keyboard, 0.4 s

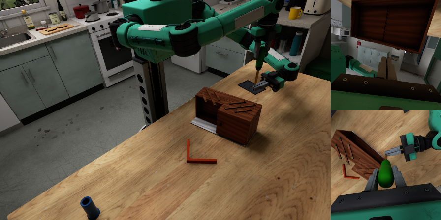R 385 416 879, 0 100 0, 98 0 22, 34. L 393 593 881, -92 14 -36, 36 0 -93, 2. Base. Camera 1544, -6 61 79, 100 10 0

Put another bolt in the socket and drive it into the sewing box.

R> a1 f11 w1 x34 L> x1
